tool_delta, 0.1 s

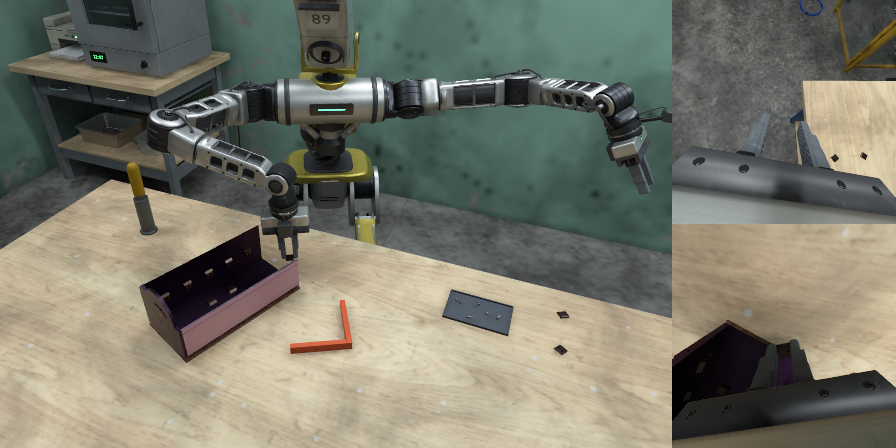R -112 760 957, 5 100 -1, 100 -5 4, 19. L 706 563 963, 46 82 -34, -60 0 -80, 39. Base. Camera 824, 0 58 82, 100 -1 0

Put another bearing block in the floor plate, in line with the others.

R474470494503501541482 L500500500 B500500500
